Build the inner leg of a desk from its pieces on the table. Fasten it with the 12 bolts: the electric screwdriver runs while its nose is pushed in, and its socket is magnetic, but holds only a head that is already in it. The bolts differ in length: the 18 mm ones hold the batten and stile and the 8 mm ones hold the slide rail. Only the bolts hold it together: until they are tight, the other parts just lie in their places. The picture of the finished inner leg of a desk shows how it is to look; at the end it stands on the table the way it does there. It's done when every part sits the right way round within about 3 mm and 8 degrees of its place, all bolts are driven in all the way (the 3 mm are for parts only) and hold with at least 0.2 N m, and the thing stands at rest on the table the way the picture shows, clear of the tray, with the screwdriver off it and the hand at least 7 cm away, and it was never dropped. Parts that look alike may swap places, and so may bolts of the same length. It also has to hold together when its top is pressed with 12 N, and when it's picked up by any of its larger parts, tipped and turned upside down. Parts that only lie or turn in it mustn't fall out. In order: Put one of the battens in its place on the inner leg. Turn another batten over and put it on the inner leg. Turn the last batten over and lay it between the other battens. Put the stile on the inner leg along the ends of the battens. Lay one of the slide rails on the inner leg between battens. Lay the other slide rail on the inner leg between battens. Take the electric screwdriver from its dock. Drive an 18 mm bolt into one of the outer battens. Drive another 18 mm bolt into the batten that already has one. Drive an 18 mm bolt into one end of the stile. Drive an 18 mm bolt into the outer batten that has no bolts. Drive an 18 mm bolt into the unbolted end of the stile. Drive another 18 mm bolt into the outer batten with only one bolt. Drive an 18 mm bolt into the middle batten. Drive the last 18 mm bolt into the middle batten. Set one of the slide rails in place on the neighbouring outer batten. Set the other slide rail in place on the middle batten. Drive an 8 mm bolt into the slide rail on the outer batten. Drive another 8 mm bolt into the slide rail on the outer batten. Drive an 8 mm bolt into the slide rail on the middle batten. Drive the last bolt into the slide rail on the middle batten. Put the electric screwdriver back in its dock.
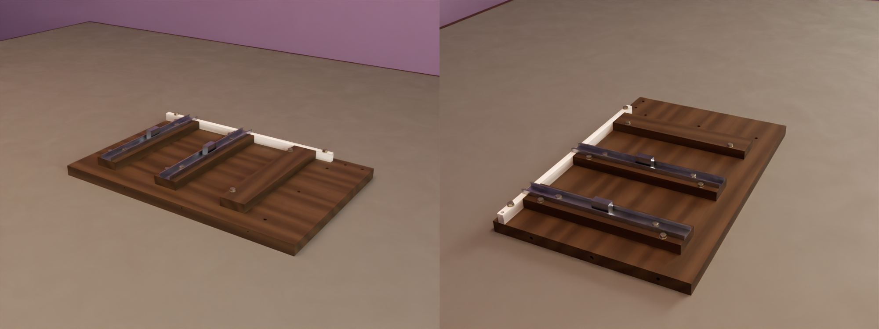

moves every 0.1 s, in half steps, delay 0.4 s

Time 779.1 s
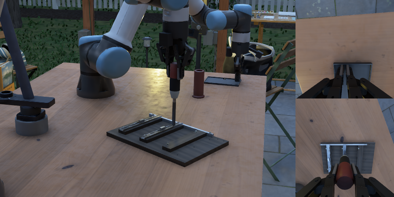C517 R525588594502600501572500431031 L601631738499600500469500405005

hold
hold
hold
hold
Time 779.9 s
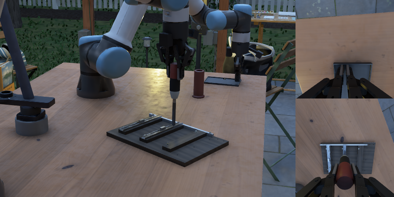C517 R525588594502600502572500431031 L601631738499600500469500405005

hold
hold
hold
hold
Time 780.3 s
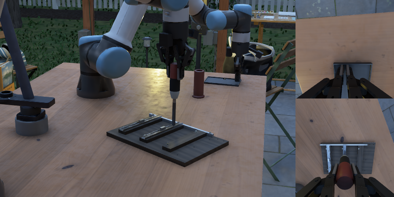C517 R525588594502600502572500431031 L601631738499600500469500405005

hold
hold
hold
hold
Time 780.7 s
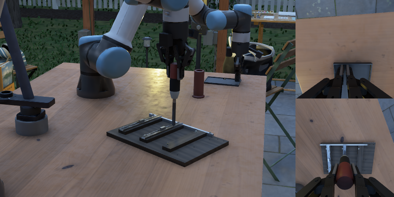C517 R525588594502600502572500431031 L601631738499600500469500405005

hold
hold
hold
hold
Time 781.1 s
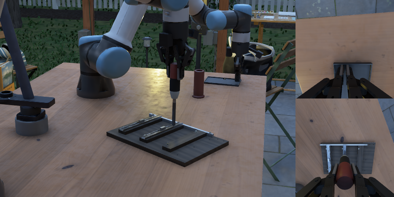C517 R525588594502600502572500431031 L601631738499600500469500405005

hold
hold
L501500497500500500494
hold
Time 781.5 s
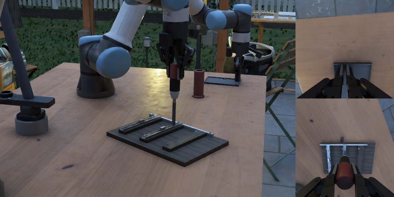C517 R525588594502600502572500431031 L601631738499600500469500405005

hold
hold
hold
L502496499
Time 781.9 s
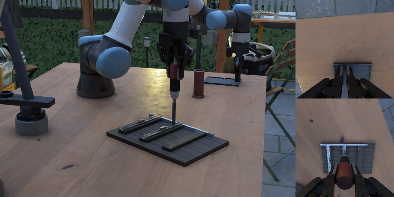C517 R525588594502600502572500431031 L601631738499600501469500405005

hold
L500502500
hold
L498502501
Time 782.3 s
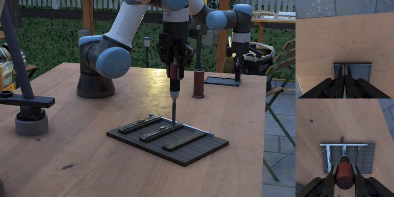C517 R525588594502600502572500431031 L601631738499600501469500405000

hold
R500498500 L500500500
hold
hold
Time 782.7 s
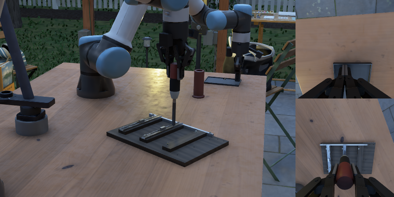C517 R525588594502600502572500431031 L601632738499600500469500405000

hold
hold
hold
hold
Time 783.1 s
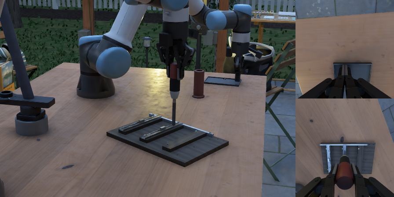C517 R525588594502600502572500431031 L601632738500600500469500405000

R500500500
L498500501
hold
hold
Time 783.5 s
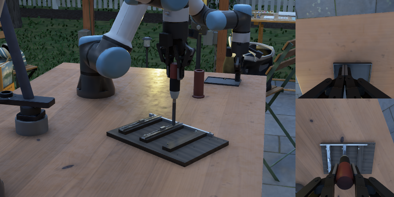C517 R525588594502600501572500431031 L600632738499600500469500405000

hold
L498500501
hold
hold
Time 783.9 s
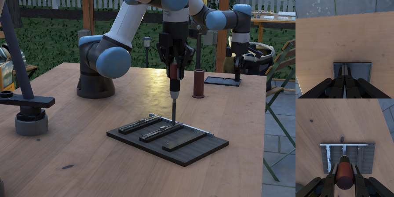C517 R525588594502600502572500431031 L600632738499600500469500405000

L502496499
L504492500
L502482499
L497470497
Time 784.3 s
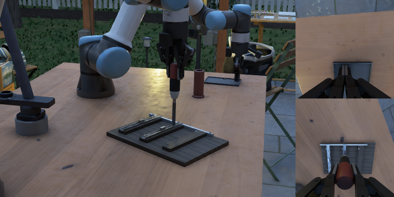C517 R525588594502600502572500431031 L600632738499600500469500405000

R500504500 L494456492498504501500
R500508500 L493452479497508503500
R500512500 L489462455496518506500
R500514500 L481476430493528509500
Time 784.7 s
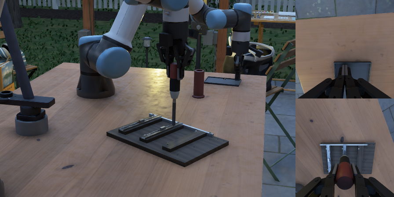C517 R525588594502600502572500431031 L600630738499600500469500405000

R500512500 L476488413489536511500
R500510500 L475494402488538512500
L475498400487538510500
L475500400485538511500
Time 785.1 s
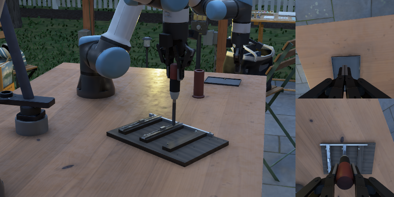C517 R525589594502600502572500431031 L599621733498600499462498407000

R500510500 L473500401484538509500
L472500399482540510500
R500510500 L472500399482538508500
L471498397482538508500
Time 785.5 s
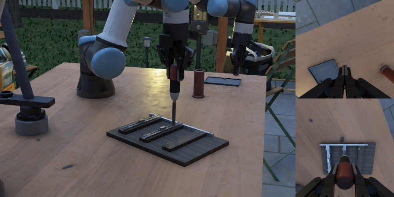C517 R525589594502600501572500431031 L593619712489599493439487422000

L471496397481538506500
L473498401479536507500
R500510500 L474500398479536507500
L473500396478536505500
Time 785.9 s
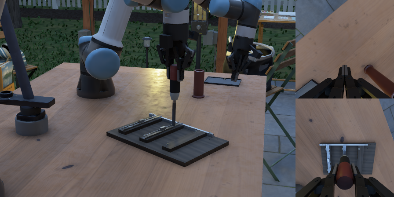C517 R525590594502600501572500431031 L588619691479597486421475445000

L474498398476536504500
R499510498 L474496398476536504500
L475496400476534504500
R500512500 L475498400473534503500
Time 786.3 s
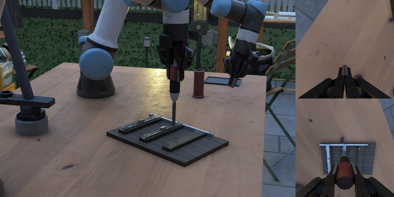C517 R525590594502600501572500431031 L582618668470593480410465473000

L476498399472534501500
R500510500 L476496399472532501500
L474496398472532501500
L471496397470532500500
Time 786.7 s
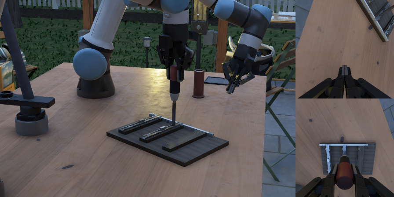C517 R525590594502600502572500431031 L576617646461588474408461505000

L472496399470530500500
L474496404470530500500
L476498404469530498500
L475500400467528499500
